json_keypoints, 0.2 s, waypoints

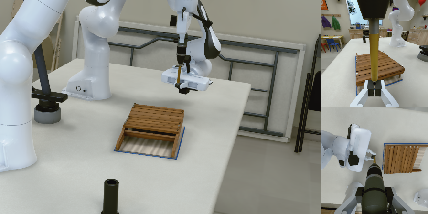R 461 216 340, 0 1 -100, 11 -99 -1, 37. L 462 226 145, -20 -98 -7, -98 20 1, 3. Camera 830 -1692 751, -21 92 -34, 97 25 8
{"right": {"points": [461.5, 214.8, 460.0, 458.2, 244.0, 340.2, 464.6, 187.8, 339.7]}, "left": {"points": [485.8, 343.3, 153.8, 450.4, 228.4, 145.4, 472.6, 223.8, 145.3]}}

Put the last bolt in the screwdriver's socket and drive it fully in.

{"right": {"points": [461.1, 215.2, 458.6, 460.2, 226.3, 338.6, 462.6, 205.1, 338.5]}, "left": {"points": [486.7, 344.4, 156.5, 443.8, 231.0, 148.5, 480.7, 223.3, 148.3]}}
